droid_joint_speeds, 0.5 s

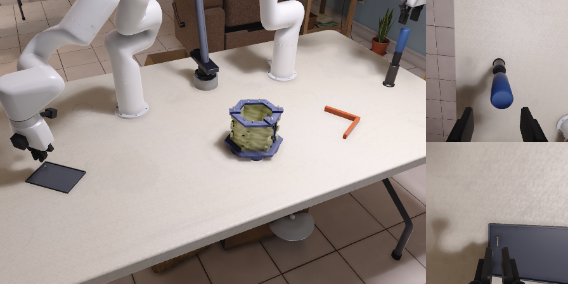R joints 23 30 -76 134 25 50 152, 282 -663 834, -23 1 -97, 67 73 -15, 11. L joints -5 -11 -48 115 -8 72 -44, 305 697 1044, 0 0 -100, 10 -99 0, 56. Camera 1307 -566 1572, -72 33 -62, 42 91 0

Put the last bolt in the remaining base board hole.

[-0.08, 0.04, 0.13, 0.14, 0.11, -0.18, -0.04, 0.88, 0.00, 0.00, 0.00, 0.00, 0.00, 0.00, 0.00, 0.37]
